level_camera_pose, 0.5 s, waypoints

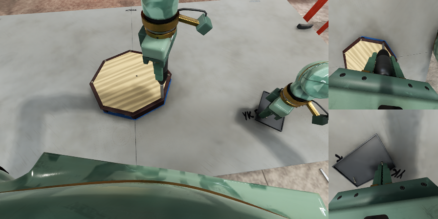R 376 473 206, 0 100 0, -75 0 -66, 2. L -7 299 265, 0 100 0, -29 0 -96, 36. Base. Camera 488, 0 90 43, 100 0 0
R594618301500600500425500434002 L498575316500600500471500404036 B500500500

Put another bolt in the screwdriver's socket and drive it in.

R592611302495600501416496445000 L498576316500600500471500404014
